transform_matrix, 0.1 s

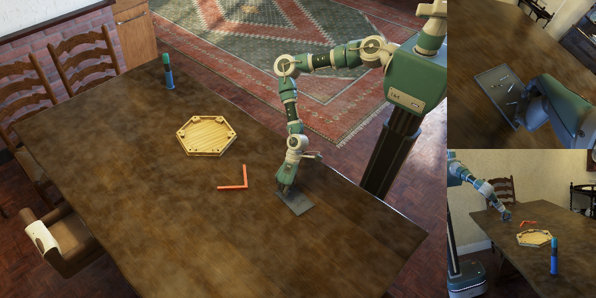R 449 -180 772, -2 11 -99, 97 23 0, 5, tips 18 33 106, 18 61 108, 7 44 74, -10 40 66, -21 39 60. Base. Camera 1261 322 2011, -46 -52 -72, -73 68 -2
matrix: -0.224 0.974 -0.024 0.449 0.968 0.225 0.107 -0.180 0.110 0.001 -0.994 0.772; gripper: 0.005; thumb: 0.018 0.033 0.106; index: 0.018 0.061 0.108; middle: 0.007 0.044 0.074; ring: -0.010 0.040 0.066; little: -0.021 0.039 0.060
base: 0.000 0.000 0.000

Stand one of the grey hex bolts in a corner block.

matrix: -0.224 0.974 -0.027 0.441 0.968 0.226 0.111 -0.172 0.114 -0.001 -0.993 0.767; thumb: 0.018 0.032 0.106; index: 0.018 0.061 0.107; little: -0.021 0.040 0.060
